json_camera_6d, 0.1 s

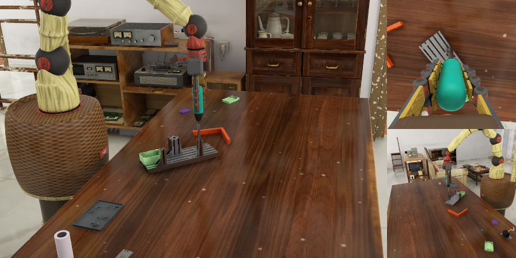R 15 -89 1677, 4 92 40, -14 40 -91, 36. Base. Camera 809, -4 -92 -39
{"arm": {"position": [0.015, -0.089, 1.677], "rotation": [0.989, 0.024, -0.145, -0.143, 0.397, -0.906], "gripper": 0.036}, "base": [0.000, 0.000, 0.000]}

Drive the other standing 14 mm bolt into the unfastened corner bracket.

{"arm": {"position": [0.014, -0.089, 1.678], "rotation": [0.999, -0.043, 0.015, 0.031, 0.394, -0.919], "gripper": 0.000}, "base": [0.000, 0.000, 0.000]}
